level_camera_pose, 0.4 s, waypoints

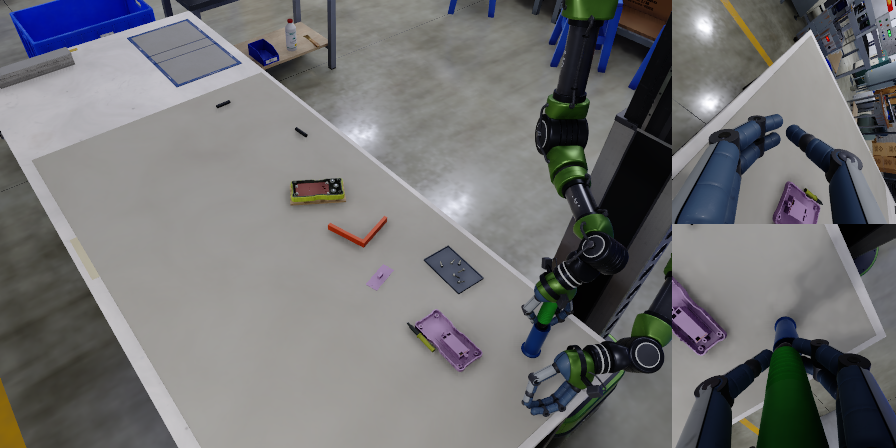R 486 1096 734, 2 100 0, 99 -2 11, 21, tips 0 -19 145, 12 17 146, -12 20 147. L 408 1093 520, -71 60 -37, -70 -65 29, 4, tips 0 11 145, 12 -10 147, -12 -11 147. Base. Camera 1995, 0 73 69, 100 0 0
R622774433502600500599498511021t500500500i500500500m500500500 L602773380429560463430435529004t500500500i500500500m500500500 B500500500

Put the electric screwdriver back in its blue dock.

R623774434502600500599498511006t500510497i500495499m500488496 L602773380429560463430435529005t500500499
